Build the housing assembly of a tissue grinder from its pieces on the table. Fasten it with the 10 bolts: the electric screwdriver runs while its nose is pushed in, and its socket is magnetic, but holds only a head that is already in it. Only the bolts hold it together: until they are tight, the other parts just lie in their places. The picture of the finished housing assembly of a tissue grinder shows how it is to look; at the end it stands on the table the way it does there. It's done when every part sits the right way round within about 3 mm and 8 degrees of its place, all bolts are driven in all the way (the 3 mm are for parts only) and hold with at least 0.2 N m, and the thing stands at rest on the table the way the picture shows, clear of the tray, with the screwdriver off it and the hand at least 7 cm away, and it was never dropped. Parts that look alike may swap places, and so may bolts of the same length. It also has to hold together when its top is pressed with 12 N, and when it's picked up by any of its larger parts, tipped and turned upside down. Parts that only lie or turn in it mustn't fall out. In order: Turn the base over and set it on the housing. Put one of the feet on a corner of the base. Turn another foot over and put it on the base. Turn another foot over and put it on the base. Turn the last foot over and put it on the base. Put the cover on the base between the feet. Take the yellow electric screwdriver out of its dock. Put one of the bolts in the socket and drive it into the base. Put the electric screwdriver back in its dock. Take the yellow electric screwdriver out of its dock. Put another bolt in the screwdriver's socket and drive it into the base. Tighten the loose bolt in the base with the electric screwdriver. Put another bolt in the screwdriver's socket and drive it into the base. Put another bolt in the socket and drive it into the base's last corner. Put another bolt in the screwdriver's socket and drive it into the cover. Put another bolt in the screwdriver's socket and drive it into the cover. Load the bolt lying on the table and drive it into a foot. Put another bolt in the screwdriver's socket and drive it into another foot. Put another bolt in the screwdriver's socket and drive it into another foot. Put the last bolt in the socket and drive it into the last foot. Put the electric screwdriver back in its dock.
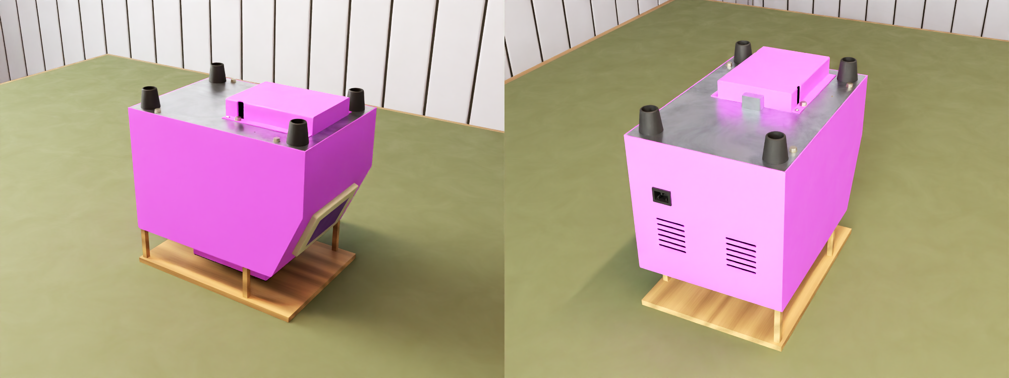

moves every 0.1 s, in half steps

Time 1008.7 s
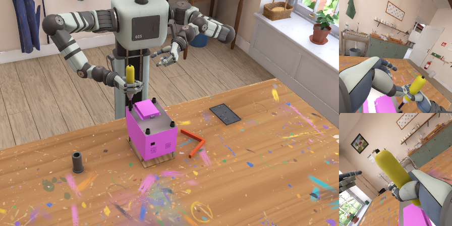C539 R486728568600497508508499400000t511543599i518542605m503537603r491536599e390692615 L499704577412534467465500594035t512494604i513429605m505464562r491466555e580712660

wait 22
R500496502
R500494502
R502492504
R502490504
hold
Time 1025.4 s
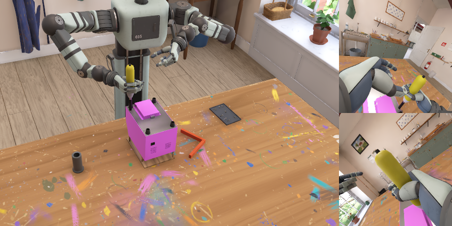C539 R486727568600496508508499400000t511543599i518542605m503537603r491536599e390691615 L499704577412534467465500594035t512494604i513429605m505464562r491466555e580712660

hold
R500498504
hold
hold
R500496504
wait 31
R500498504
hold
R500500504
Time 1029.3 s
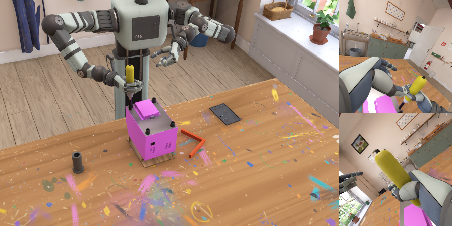C539 R485727568600496508508499400000t511543599i518542605m503537603r491536599e390692615 L499704577412534467465500594035t512494604i513429605m505464562r491466555e580712660

hold
R500498504
R500498504
R502500504
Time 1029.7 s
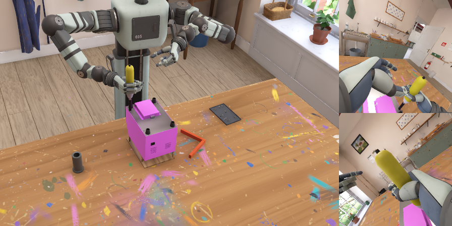C539 R485728568600496508508499400000t511543599i518542605m503537603r491536599e390692615 L499704577412534467465500594035t512494604i513429605m505464562r491466555e580712660

R502500504
hold
R500500504
hold
hold
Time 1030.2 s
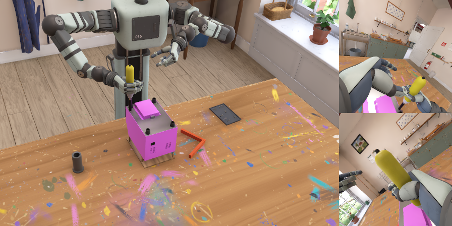C539 R485728569600496508508499400000t511543599i518542605m503537603r491536599e390692615 L499704577412534467465500594035t512494604i513429605m505464562r491466555e580712660

hold
hold
hold
hold
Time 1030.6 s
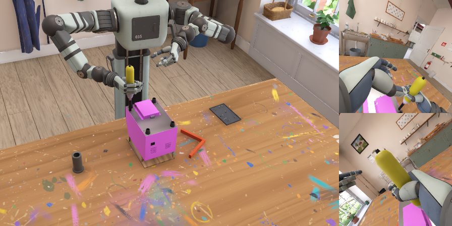C539 R485728568600496508508499400000t511543599i518542605m503537603r491536599e390692615 L499704577412534467465500594035t512494604i513429605m505464562r491466555e580712660

hold
hold
hold
hold
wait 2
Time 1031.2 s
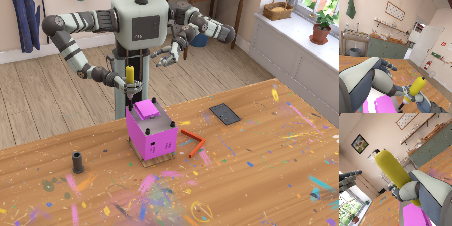C539 R485728568600496508508499400000t511544599i518542605m503537603r491536599e390692615 L499704577412534467465500594035t512494604i513429605m505464562r491466555e580712660

hold
hold
hold
hold
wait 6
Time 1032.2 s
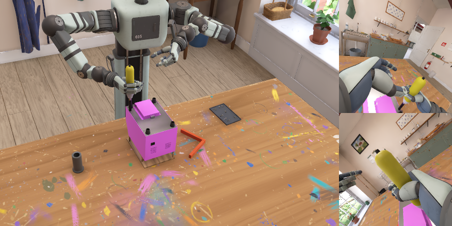C539 R485728568600496508508499400000t511544599i518542605m503537603r491536599e390692615 L499704577412534467465500594035t512494604i513429605m505464562r491466555e580712660

hold
hold
hold
hold
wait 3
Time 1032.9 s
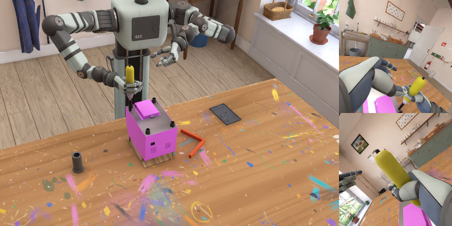C539 R485728568600496508508499400000t511544599i518542605m503537603r491536599e390692615 L499704577412534467465500594035t512494604i513429605m505464562r491466555e580712660

hold
hold
hold
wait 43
L500498504i500499500
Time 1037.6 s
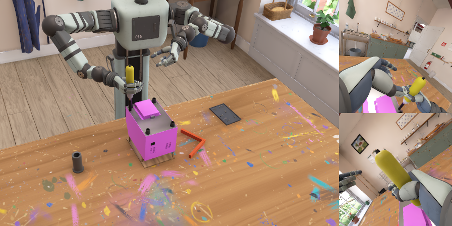C539 R485728568600496508508499400000t511544599i518542605m503537603r491536599e390692615 L499704577412534467465500594035t512494604i513429605m505464562r491466555e580712660

L494500501
L486504500e487510489
R500498502e509498493 L477508496
R500500502 L471512493
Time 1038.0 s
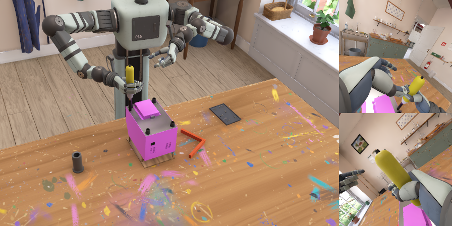C539 R485728568600496508508499400000t511544599i518542605m503537603r491536599e390692614 L496705576412534467465500594035t512494604i512428605m505464562r491466555e578713658

L465514494
R502502504 L465516494
L465514492
L467516490e472516481
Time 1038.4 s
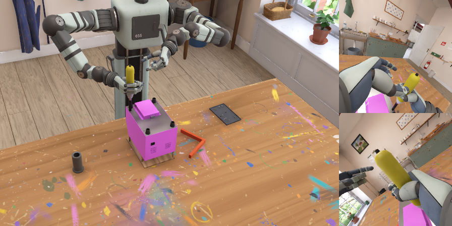C539 R485728569600496508508499400000t511544599i518542605m503537603r491536599e391692614 L489708574412534467465500594035t512494604i512428605m505464562r491466555e573714654

R500502502 L467514491
L471510493
R500504504 L479508496
L488504499
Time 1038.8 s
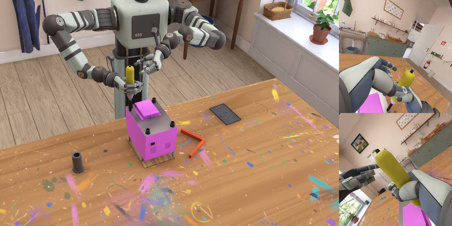C539 R485729568600497508508499400000t511544599i518542605m503537603r491536599e391691613 L482712571412534467465500594035t512494604i512428605m505464562r491466555e568716651

hold
hold
hold
hold
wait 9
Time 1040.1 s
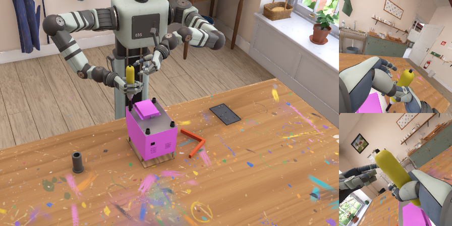C539 R485729569600497508508499400000t511544599i518542605m503537603r491536599e391691613 L481712571412534467465500594035t512494604i512428605m505464562r491466555e568716650

hold
hold
hold
hold
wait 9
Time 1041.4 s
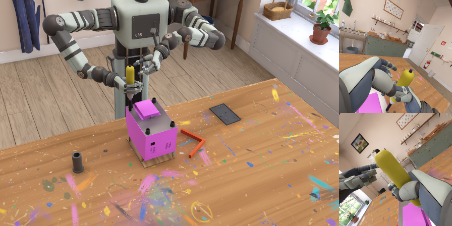C539 R485729569600497508508499400000t511544599i518542605m503537603r491536599e391691613 L481712571412534467465500594035t512494604i512428605m505464562r491466555e568716650

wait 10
L500498502t500499500i500501500
L496500500t500493500i500507500
L492504497t501484499i501515499m500500498r500500498
L485506496t501476496i502523496m500500497
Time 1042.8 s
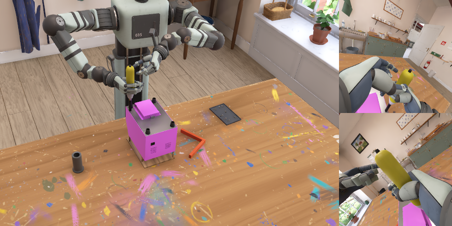C539 R486729569600497508508499400000t511544599i518542605m503537603r491536599e391691613 L480712571412534467465500594025t513487604i513435605m505464562r491466555e567716650

L481508494t500504500i500495500m500500501r500500501
L479508494
L481508496i499484502m500500502
L488506497i500495500
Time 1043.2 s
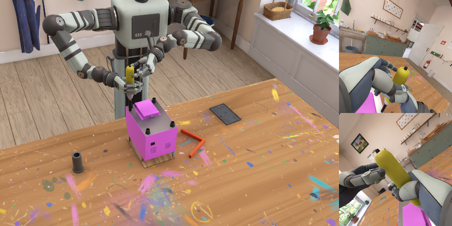C539 R485729569600497508508499400000t511544599i518542605m503537603r491536599e391691613 L476715569412534467465500594030t513490604i513430606m505464562r491466556e563717648

L494502499
hold
hold
Lt500497500i500502500
Lt500494500i500505500
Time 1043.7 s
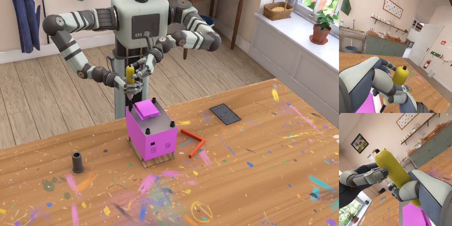C539 R485729569600497508508499400000t511544599i518542605m503537603r491536599e391691613 L475715568412534467465500594030t513490604i513430605m505464562r491466556e563717647

Li500505500
Lt500496500i500505500
Lt500493499i500508499r500500499
Lt501481496i502519496m500500498r500500497
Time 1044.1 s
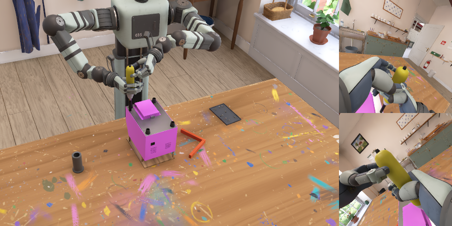C539 R485729569600497508508499400000t511544599i518542605m503537603r491536599e391691613 L475715568412534467465500594018t513482604i513439605m505464562r491466555e563717647

Lt502476493i503523493m500500497
Lt503470489i504529489r500500498
Lt504466486i505533485m500500497r500500498
Lt504464485i505535484r500500498
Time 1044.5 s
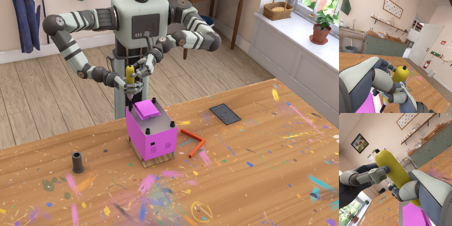C539 R485729569600497508508499400000t511544599i518542605m503537603r491536599e391691613 L475715568412534467465500594015t513480604i513441605m505464558r491466552e563717647

Lt504464484i505535483m500500497r500500498
Lr500500498
Lm500500497r500500498
Lr500499498
Lm500500498r500499498
Lm500499498
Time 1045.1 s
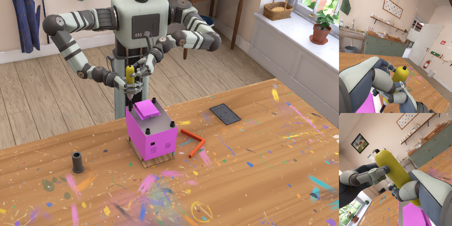C539 R485729569600497508508499400000t511544599i518542605m503537603r491536599e391691613 L475715568412534467465500594015t512480604i513441605m505464554r491465548e563717647

Lr500499499
Lm500499499r500499499
hold
Lr500499499
hold
R500504502 L500500502
L500502502
R500506502
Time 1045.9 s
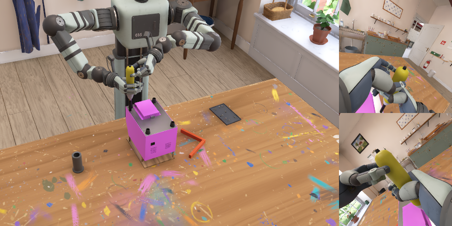C539 R485729569600497509509499400000t511544599i518542605m503537603r491536599e391691613 L475715568412534467465500594016t513480604i513441605m505462553r491463547e562717647

L502502504
Li506535484
L502502502
hold
